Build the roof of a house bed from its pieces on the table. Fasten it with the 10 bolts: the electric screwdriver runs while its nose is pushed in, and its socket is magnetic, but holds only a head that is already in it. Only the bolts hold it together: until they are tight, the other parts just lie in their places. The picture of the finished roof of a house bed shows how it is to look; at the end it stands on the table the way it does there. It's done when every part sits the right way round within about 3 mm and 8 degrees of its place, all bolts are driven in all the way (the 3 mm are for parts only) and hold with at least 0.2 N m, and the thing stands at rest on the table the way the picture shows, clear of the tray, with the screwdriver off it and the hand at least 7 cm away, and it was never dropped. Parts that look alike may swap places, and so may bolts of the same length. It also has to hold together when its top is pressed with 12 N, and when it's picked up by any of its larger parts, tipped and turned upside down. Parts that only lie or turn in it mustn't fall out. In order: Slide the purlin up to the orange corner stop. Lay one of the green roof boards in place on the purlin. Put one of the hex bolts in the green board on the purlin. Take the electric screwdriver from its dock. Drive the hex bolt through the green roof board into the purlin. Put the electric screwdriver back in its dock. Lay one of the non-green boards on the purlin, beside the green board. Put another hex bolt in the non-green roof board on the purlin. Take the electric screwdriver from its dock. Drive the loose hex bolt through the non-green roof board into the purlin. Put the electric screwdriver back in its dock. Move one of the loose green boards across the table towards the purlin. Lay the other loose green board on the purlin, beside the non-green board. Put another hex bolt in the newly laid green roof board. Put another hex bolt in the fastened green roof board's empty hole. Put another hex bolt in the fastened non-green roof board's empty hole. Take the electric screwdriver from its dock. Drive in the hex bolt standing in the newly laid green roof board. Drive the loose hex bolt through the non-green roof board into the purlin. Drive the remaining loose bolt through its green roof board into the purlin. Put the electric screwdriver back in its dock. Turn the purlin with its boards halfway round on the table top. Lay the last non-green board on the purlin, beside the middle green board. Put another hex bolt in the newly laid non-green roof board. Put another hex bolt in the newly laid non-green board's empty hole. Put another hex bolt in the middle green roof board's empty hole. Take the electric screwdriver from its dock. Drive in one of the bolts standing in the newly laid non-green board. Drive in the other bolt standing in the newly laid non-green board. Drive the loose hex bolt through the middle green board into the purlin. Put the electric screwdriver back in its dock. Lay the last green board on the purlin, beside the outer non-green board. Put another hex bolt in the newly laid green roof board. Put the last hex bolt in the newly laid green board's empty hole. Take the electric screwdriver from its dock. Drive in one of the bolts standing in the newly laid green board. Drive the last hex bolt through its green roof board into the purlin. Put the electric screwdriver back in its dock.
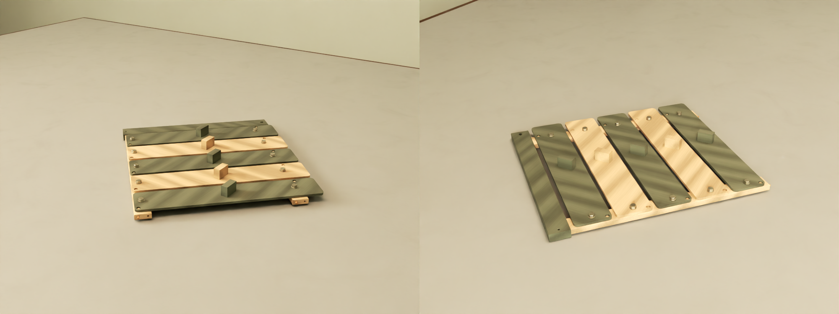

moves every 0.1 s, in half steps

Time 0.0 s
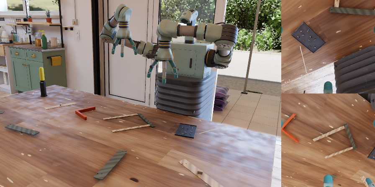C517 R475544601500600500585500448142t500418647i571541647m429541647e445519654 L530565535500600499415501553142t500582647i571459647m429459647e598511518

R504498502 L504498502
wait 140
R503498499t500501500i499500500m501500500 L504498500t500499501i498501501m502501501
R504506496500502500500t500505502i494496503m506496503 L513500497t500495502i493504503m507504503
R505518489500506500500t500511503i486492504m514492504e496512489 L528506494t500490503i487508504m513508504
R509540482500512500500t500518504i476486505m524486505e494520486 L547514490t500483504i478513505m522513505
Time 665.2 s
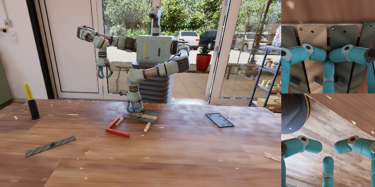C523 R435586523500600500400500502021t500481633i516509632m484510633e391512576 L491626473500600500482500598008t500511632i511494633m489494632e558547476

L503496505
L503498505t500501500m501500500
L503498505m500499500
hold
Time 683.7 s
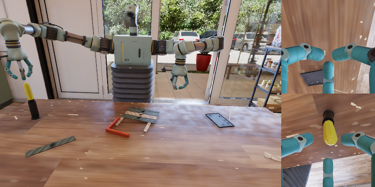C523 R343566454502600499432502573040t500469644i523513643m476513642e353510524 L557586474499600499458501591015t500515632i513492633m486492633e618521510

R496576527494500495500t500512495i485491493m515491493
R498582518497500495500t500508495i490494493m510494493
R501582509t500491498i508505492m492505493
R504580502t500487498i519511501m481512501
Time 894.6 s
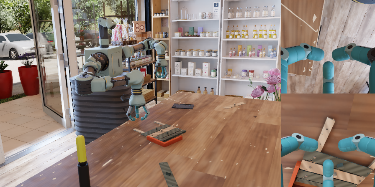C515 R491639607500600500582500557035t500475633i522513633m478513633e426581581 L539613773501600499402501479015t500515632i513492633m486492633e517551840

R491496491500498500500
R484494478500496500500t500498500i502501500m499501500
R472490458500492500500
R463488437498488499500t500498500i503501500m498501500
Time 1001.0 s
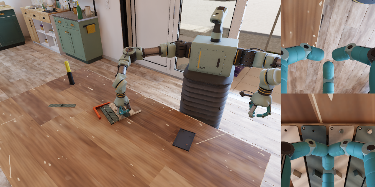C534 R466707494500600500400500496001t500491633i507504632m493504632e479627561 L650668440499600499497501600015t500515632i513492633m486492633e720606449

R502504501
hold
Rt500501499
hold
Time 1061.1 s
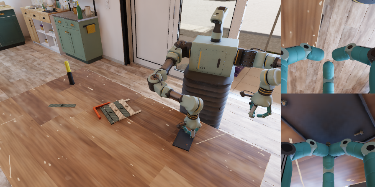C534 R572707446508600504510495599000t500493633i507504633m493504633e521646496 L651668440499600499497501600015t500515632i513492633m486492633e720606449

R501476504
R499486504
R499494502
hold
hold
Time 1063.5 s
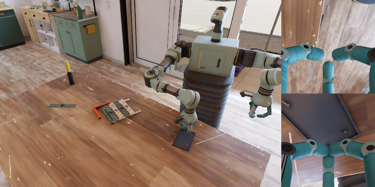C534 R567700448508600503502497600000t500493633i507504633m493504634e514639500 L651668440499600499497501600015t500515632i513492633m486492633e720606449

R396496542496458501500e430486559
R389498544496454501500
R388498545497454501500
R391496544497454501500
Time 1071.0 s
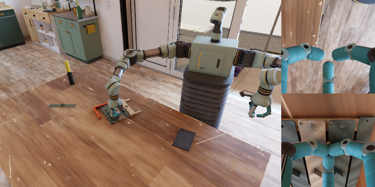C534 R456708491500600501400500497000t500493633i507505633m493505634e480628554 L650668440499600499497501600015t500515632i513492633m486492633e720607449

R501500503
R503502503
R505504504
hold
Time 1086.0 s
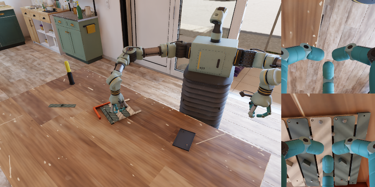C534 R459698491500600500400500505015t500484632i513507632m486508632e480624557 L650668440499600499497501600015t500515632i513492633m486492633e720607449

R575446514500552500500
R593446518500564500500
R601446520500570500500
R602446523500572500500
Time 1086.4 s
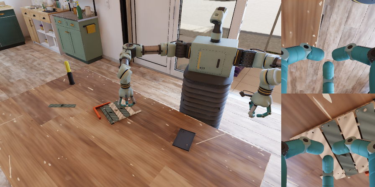C534 R476688494500600499410500544015t500484632i513507632m486508632e479621565 L650668440499600499497501600015t500515632i513492633m486492633e720607449

R599448524500574500500
R599448524500574500500
R599448524501574498500
R602448523501574498500
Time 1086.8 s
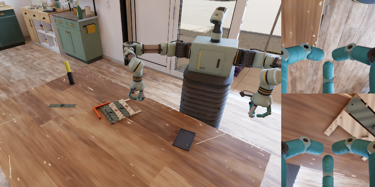C534 R495679499499600499441500581015t500484632i513507632m486508632e479619568 L650668440499600499497501600015t500515632i513492633m486492633e720607449

R601446519501574498500
R596448515501570498500
R584454513501562498500
R566464511503548499500
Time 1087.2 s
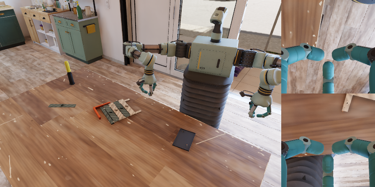C534 R512670502499600499480500598015t500484632i513507632m486508632e479617564 L650668440499600499497501600015t500515632i513492633m486492633e720607449

R545476511503534499500
R525488506500518500500
R511494504500508500500
hold
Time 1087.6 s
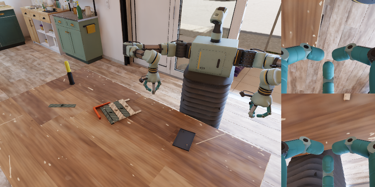C534 R516668503499600500492500600015t500484632i513507632m486508632e479616561 L650668440499600499497501600015t500515632i513492633m486492633e720607449

hold
hold
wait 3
B500498500
B499492500
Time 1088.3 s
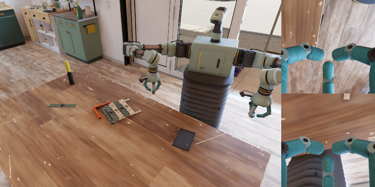C534 R516668503499600500492499600015t500484632i513507632m486508632e479616561 L650668440499600499497500600015t500515632i513492633m486492633e720607449

B497483500
B496473500
B495464500
B493456500
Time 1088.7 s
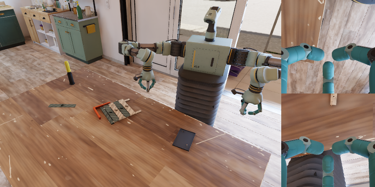C534 R506668510499600500492499600015t500484632i513507632m486508632e470616568 L640668447499600499497500600015t500515632i513492633m486492633e711606455

B492450500
B491444500
B491439499
B490434499
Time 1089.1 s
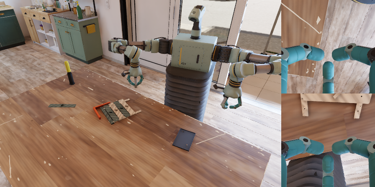C534 R485668524499600500492499600015t500484632i513507632m486508632e451616581 L619668461499600499497501600015t500515632i513492633m486492633e692607468

B490432500
B489430500
B489430500
R501498503 B489432500
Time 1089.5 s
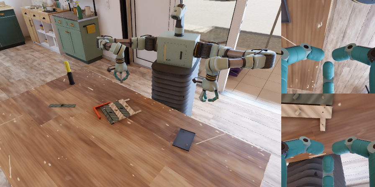C534 R460668541499600500492500600015t500484632i513507632m486508632e426616598 L594668479499600499497501600015t500515632i513492633m486492633e667607485

B490435499
B491438499
B492442500
B492448500
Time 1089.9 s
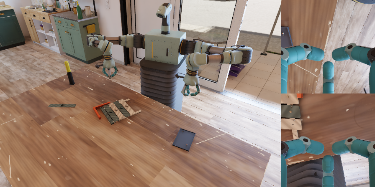C534 R438668556499600500492500600015t500484632i513507632m486508632e404616613 L572668493499600499497501600015t500515632i513492633m486492633e644607500

B493456500
B494464500
B496472500
B497481500
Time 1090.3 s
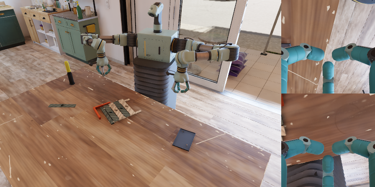C534 R426668565499600500492500600015t500484632i513507632m486508632e390616622 L560668502499600499497501600015t500515632i513492633m486492633e631607510

B498490500
hold
hold
hold
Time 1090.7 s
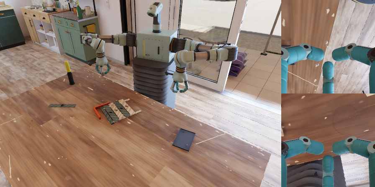C534 R425668565499600500492500600015t500484632i513507632m486508632e388616624 L559668502499600499497501600015t500515632i513492633m486492633e629607512

hold
hold
hold
hold
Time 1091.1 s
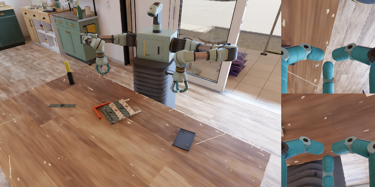C534 R425668566499600500492500600015t500484632i513507632m486508632e388616624 L559668502499600499497501600015t500515632i513492633m486492633e629607511

hold
hold
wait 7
R497496503i501501500m499501500
R487494508
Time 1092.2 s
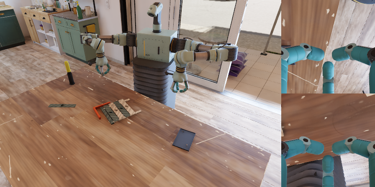C534 R425668566499600500492500600015t500484632i514507632m486508632e388616624 L559668502499600499497501600015t500515632i513492633m486492633e629607511

R472490516t500497500i503502500m497502500
R449484527m498501500
R427478535t500495500i504503500m496502500
R410470542
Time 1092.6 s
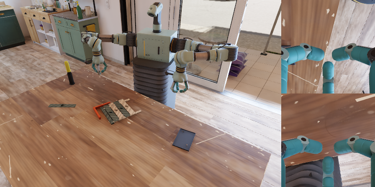C534 R416665570499600500492500600022t500481632i517510632m484509632e388615633 L559668502499600499497501600015t500515632i513492633m486492633e629607511

R403466546t500494500i505503500m495503500
R399466545
R397466544t500495500i505503500m495503500
R396468546t500496500i504502500m496502500
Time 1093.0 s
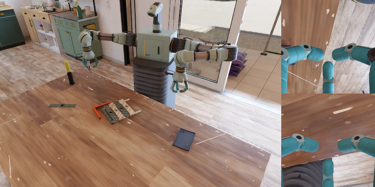C534 R397660578500600500492500600034t500475632i521513632m479512632e389615646 L559668502499600499497501600015t500515632i513492633m486492633e629607511

R394466547t500495500i505502500m495503500
R395464545t500495500i504502500m496503500
R395462543t500496501i504502501m496503501
R398466542t500495503i504503503m496503503
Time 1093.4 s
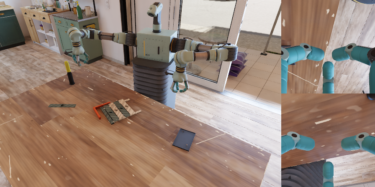C534 R379654585500600500492500600044t500470632i526515632m474515633e390614653 L559668502499600499497501600015t500515632i513492633m486492633e629607511

R400468543t500496505i506504507m494503507
R401470545500498500500t500495506
R400468547i505503506m495502506
R400470549t500495505i504502504m496502504
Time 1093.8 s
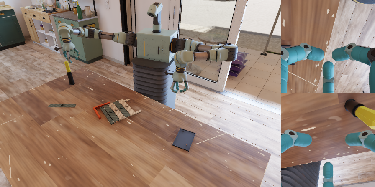C534 R360649594501600500492500600058t500464638i532519639m468519639e390612653 L559668502499600499497501600015t500515632i513492633m486492633e629607511

R403470546t500495505i503502504m497502504
R408474542t500495505i503502504m497502504e499462464
R422476533t500498503i502501504m497502504
R446480524t500499502
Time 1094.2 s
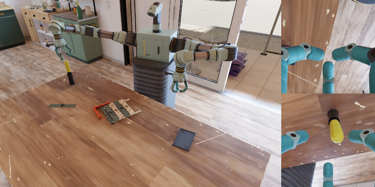C534 R339644603501600500492500600070t500458645i538522645m462522645e390606647 L559668502499600499497501600015t500515632i513492633m486492633e629606511

R470486515t500498502
R487490506i500500501
hold
hold
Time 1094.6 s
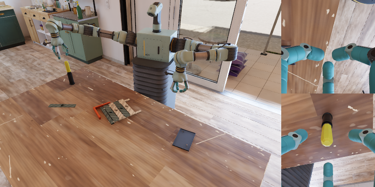C534 R335642605500600500491500600073t500456647i538522647m461522646e390604644 L559668502499600499497501600015t500515632i513492633m486492633e629606511

hold
hold
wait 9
R505500504t500502500i498499500m503498500
R511508506t500503499i497498499m504498499
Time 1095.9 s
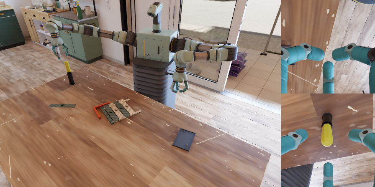C534 R335642604500600500491500600072t500456647i538522647m461522646e390604644 L559668502499600499497501600015t500515632i513492633m486492633e629606511

R520520511
R527540513497500501500m502499500
R530560518m501499500
R526576517
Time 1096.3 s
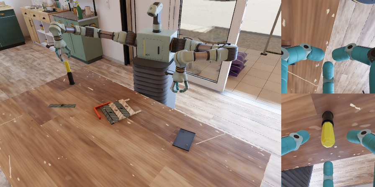C534 R339650607500600499491501600065t500459646i535520646m465520646e390611652 L559668502499600499497501600015t500515632i513492633m486492633e629606511

R521582513
R515586507498500499500
R509582505
R505572504
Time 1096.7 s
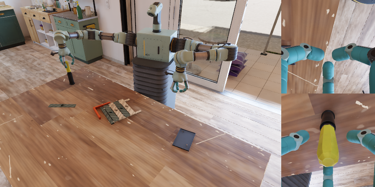C534 R341667608500600499491501600065t500459646i535520646m465520646e391618658 L559668502499600499497501600015t500515632i513492633m486492633e629606511

R506558502
R504542501
R502526501
R500512500
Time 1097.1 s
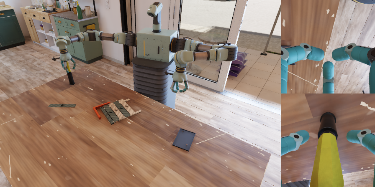C534 R342676608500600499491501600065t500459646i535520646m465520646e392620659 L559668502499600499497501600015t500515632i513492633m486492633e629606511

hold
R503498499
hold
hold
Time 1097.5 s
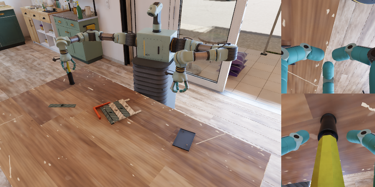C534 R342677608500600498491501600065t500459646i535520646m465520646e392620659 L559668502499600499497501600015t500515632i513492633m486492633e629606511

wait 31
R502500501
R502504501
R502510501
R500510500
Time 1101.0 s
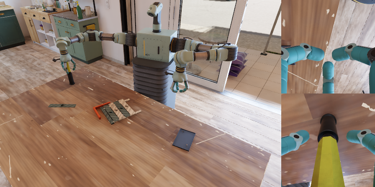C534 R341678608500600499491501600065t500459646i535520646m465520646e392620659 L559668502499600499497501600015t500515632i513492633m486492633e629606511

R500508500
R502506501
R504504501
hold
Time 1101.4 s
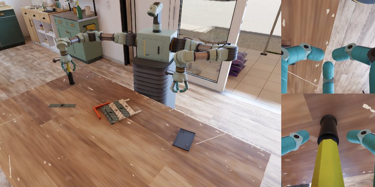C534 R341680608500600498491502600065t500459646i535520646m465520646e392620659 L559668502499600499497501600015t500515632i513492633m486492633e629606511

R501502503
R501500503
hold
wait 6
Re499512497
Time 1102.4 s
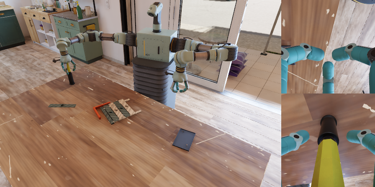C534 R341679608500600498491502600065t500459646i535520646m465520646e391620659 L559668502499600499497501600015t500515632i513492633m486492633e629606511

hold
hold
hold
hold
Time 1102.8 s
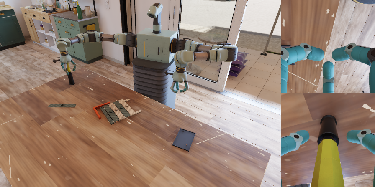C534 R341680608500600498491502600065t500459646i535520646m465520646e392622659 L559668502499600499497501600015t500515632i513492633m486492633e629607511

hold
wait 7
Rt500504499i495497499m504498499
Rt500510498i488493497m512493497
Rt500516495i481489493m519489493
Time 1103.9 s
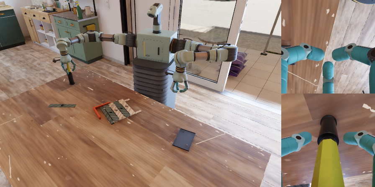C534 R341680608500600498491502600050t500465645i528516644m472516644e392622659 L559668502499600499497501600015t500515632i513492633m486492633e629607511

Rt500513495i483490493m517490493
Ri490494495m510494495
Rt500506495i488493485m511494485
Rt500511489i486492481m513493482
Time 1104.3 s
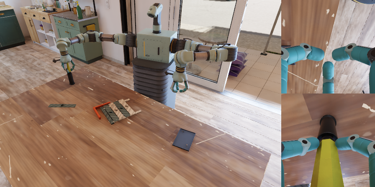C534 R341680608500600499492501600027t500476640i518510639m483509638e392622659 L559668503499600499497501600015t500515632i513492633m486492633e629607511

Rt500512485
Rt500511487i490493489m509494490
Rt500509490
Rt500508493
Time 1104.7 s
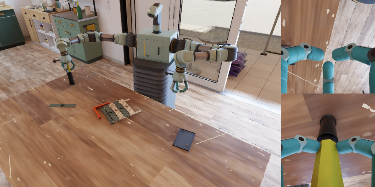C534 R341680608500600499492501600025t500478632i517511633m484510633e392622659 L559668502499600499497501600015t500515632i513492633m486492633e629607511

Rt500508495
Rt500506496i493493492m508495493
Ri494493493m507495493
Rt500506496
Ri493493493
Ri492493492
Rt500507496i491492492m508494493
hold
Rm509494492
R503496499t500507495
R503488499
R503478499
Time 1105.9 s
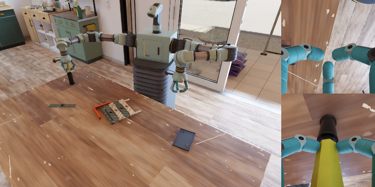C534 R341679608500600499492501600025t500478633i517511633m484510632e391622659 L559668502499600499497501600015t500515632i513492633m486492633e629607511

R503460499
R504442501
R503426503t500508495
R503418503i490492491
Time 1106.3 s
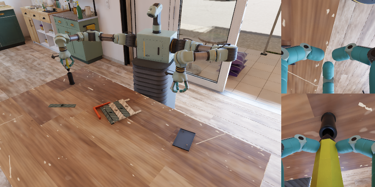C534 R341669608500600498491502600025t500478633i517511633m484510632e391620658 L559668502499600499497501600015t500515632i513492633m486492633e629607512

R503416503
R504418501m508493492
R502418501
R505422497
